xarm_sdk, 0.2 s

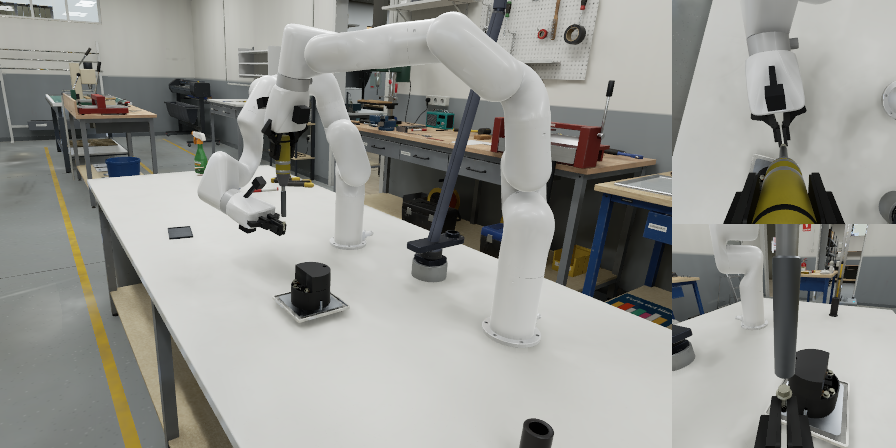R 406 -160 922, -37 91 -21, 93 38 0, 4. L 399 -137 1130, 4 -25 -97, -97 -24 2, 37. Camera 909 894 1305, -52 -80 -30, -84 54 3
right.set_servo_cartesian([406.1, -160.4, 922.4, 179.5, -77.8, 112.7])
right.set_gripper_position(37)
left.set_servo_cartesian([399.3, -137.3, 1130.2, 178.9, -14.8, -75.7])
left.set_gripper_position(351)

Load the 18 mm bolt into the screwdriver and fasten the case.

right.set_servo_cartesian([406.1, -160.4, 922.5, 179.4, -77.8, 112.7])
right.set_gripper_position(0)
left.set_servo_cartesian([398.3, -137.0, 1123.2, 178.9, -15.0, -75.7])
left.set_gripper_position(4)
